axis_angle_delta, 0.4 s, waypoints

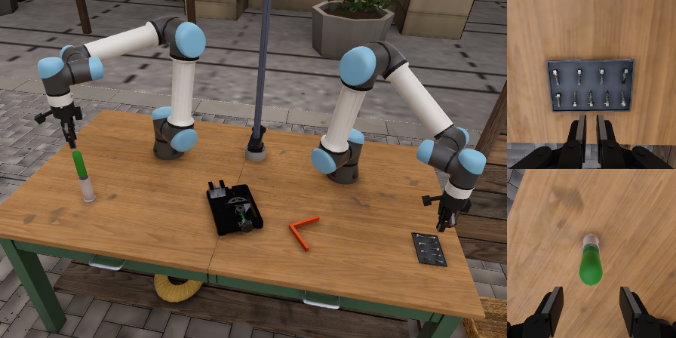R 462 -613 289, 0 0 -100, -86 -50 0, 57. L 456 739 128, 0 0 -100, -100 -2 0, 10. Camera 1505 226 1048, -79 -12 -60, -18 98 3

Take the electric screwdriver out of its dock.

right position: 0.0 0.1 -9.5; rotation: 0.12 -0.99 -0.02 0.5
